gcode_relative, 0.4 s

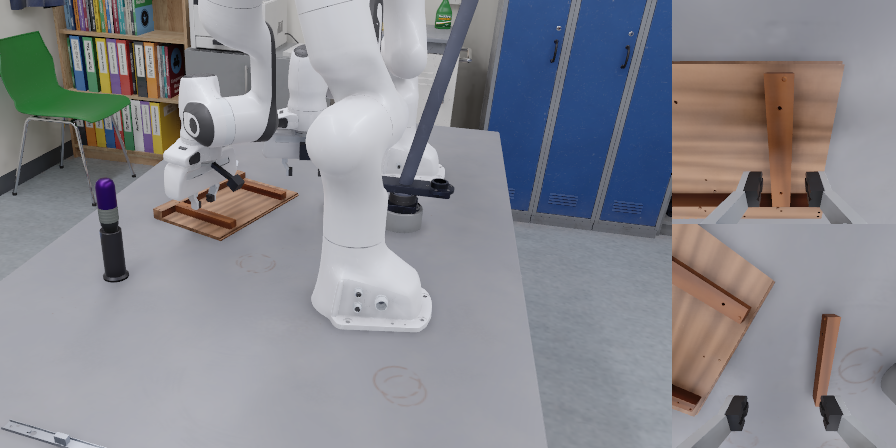R 235 0 107, 0 0 -100, -97 -26 0, 60. L 440 125 57, 1 -1 -100, 33 94 0, 36. Camera -71 1325 632, 15 -89 -44, -98 -19 5

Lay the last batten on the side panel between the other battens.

T2 G91 G1 X14.5 Y26.6 Z60.5 A0.0 B0.0 C0.0 S44.5
